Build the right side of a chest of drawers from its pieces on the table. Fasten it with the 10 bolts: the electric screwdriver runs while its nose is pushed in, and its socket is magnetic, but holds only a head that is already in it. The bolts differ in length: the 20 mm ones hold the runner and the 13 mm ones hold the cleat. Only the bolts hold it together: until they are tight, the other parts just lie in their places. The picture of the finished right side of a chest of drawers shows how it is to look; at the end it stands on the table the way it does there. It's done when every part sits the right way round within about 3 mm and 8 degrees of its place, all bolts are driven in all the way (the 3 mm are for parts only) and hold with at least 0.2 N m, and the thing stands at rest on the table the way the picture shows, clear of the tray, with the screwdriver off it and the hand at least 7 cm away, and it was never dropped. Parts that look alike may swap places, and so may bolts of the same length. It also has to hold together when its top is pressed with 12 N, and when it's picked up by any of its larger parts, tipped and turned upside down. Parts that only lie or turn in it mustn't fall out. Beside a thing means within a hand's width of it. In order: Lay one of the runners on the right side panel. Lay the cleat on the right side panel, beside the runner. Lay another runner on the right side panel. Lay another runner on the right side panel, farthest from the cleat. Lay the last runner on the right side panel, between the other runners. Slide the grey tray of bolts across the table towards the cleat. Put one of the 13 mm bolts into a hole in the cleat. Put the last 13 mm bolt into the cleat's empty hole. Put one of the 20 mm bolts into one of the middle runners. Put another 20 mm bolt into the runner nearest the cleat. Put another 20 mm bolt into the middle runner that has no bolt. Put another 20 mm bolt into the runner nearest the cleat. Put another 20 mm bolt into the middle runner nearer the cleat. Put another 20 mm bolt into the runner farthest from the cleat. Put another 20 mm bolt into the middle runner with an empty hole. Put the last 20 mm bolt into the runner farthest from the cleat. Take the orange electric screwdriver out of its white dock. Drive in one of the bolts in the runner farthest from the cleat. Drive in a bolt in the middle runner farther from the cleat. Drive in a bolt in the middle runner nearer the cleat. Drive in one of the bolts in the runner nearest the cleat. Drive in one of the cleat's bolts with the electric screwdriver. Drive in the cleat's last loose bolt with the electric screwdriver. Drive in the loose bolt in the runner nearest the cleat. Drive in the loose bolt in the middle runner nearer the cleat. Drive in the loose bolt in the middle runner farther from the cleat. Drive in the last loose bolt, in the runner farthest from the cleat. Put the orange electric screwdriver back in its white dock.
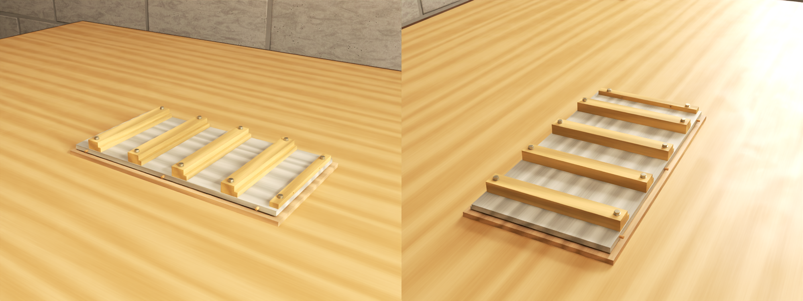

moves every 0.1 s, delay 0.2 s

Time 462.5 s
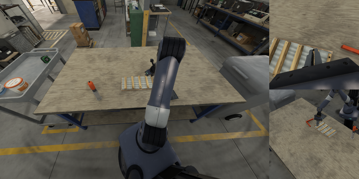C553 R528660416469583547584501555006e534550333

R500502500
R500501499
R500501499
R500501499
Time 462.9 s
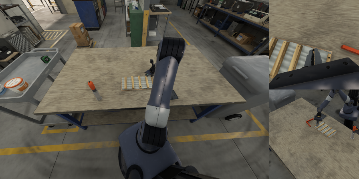C553 R529661417470583547584500555006e534550334

R501501499
R501501499
R500501499
R499501499
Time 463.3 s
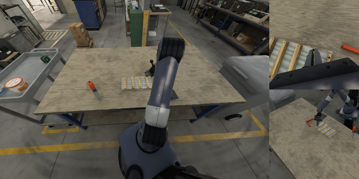C553 R529662417470583547584500555006e534550334

hold
R500500499
hold
R501500500
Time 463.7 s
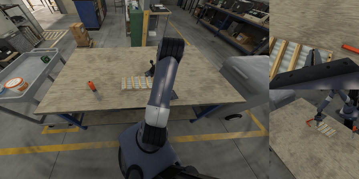C553 R529663416470583547584500555006e534551334

hold
R500500499
hold
hold
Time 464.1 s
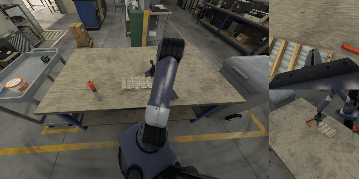C553 R529663417470583547584500555006e534551334

hold
hold
hold
hold
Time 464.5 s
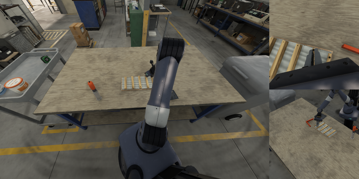C553 R529663416470583547584500555006e534551334

hold
hold
hold
hold
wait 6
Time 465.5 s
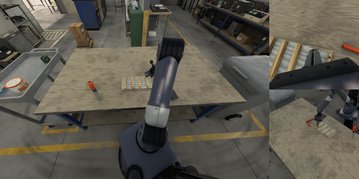C553 R529663416470583547584500555006e534551334

hold
hold
hold
hold
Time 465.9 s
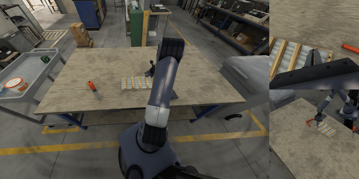C553 R529663416470583547584500555006e534551334

hold
hold
hold
hold
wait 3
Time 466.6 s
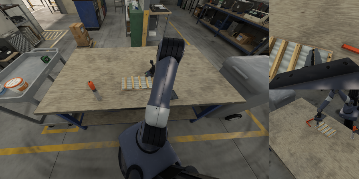C553 R529663416470583547584500555006e534551334

hold
hold
hold
hold
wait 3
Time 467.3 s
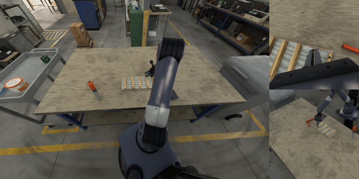C553 R529663416470583547584500555006e534551334

hold
hold
hold
hold
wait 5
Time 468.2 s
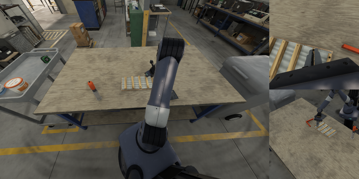C553 R529663416470583547584500555006e534551334

hold
hold
hold
hold
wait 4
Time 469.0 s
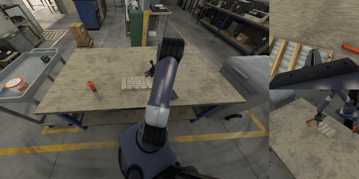C553 R529663416470583547584500555006e534551334

hold
hold
hold
hold
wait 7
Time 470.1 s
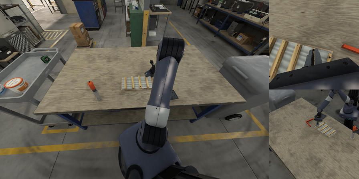C553 R529663416470583547584500555006e534551334

hold
hold
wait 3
R500501500
R500503500
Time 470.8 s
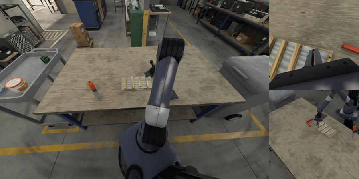C553 R529663416470583547584500555006e534551334

hold
R500500499500500500514
R500499499500500500508
hold
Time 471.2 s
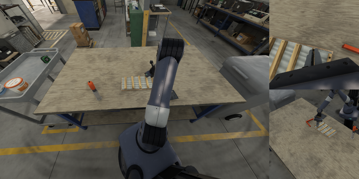C553 R529664417470583547584500555006e534551335

hold
hold
R501499500
R501497500
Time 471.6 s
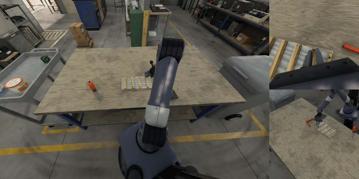C553 R529664416470583547584500555014e534551335

R500495499
R499492499
R499486499
R502482496499499500500
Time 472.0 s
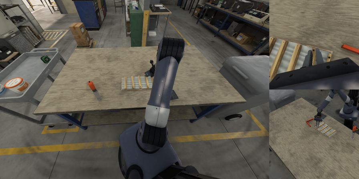C553 R529663416470583547584500555014e534551334

R514483487495498501500
R526487480490498503503
R533493476484497503500
R535498474480497502500
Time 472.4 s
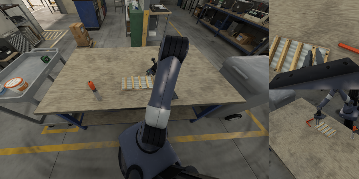C553 R534658413467585541581503558014e538550331

R534502473478499501496
R532503472477500499495
R531502473475502497500
R530501475475503495500
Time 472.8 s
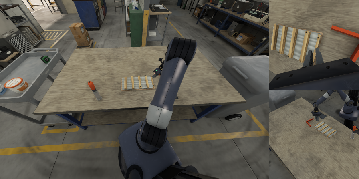C553 R547655402464592515581522554012e542549330

R528502476476504493500
R528503477476506492500
R527503477476507491500
R526502477477507489500
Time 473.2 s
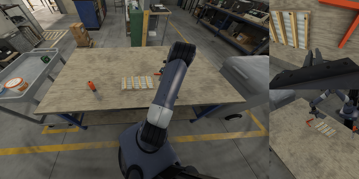C553 R560656391471594482586533540012e547555335

R524502478477507488500
R523503479478508488503
R524504480480509487500
R526505479480509486496
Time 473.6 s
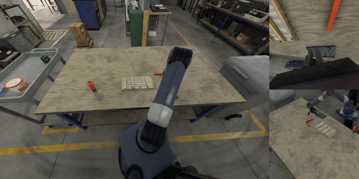C553 R571657382482587454594529518013e550564341

R528506478480509486500
R528506478482508486495
R526507479486507488500
R520509483490505491500
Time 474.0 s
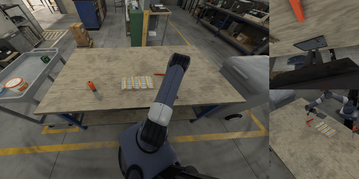C553 R583659372490572432599512498010e555575346

R511512489495503495500
R503513493
R500508496
hold
